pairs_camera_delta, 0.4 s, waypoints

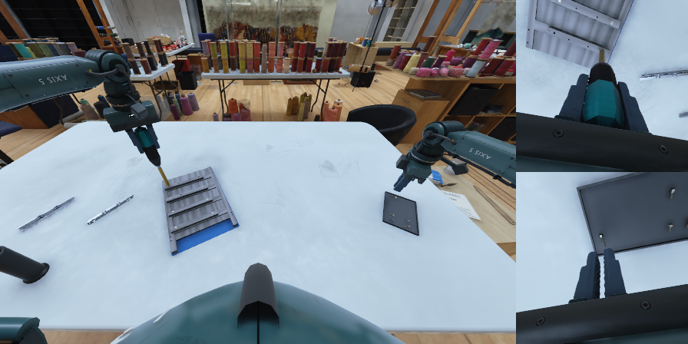R 488 50 597, 0 73 68, -51 58 -63, 7. L -330 -77 520, 0 74 67, -82 38 -42, 33. Base. Head 0 42. Camera 492, 0 -74 -67

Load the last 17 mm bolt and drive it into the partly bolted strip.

R: position x=+0 y=+0 z=-1 grip=+1 | L: position x=+0 y=+2 z=-2 grip=-33
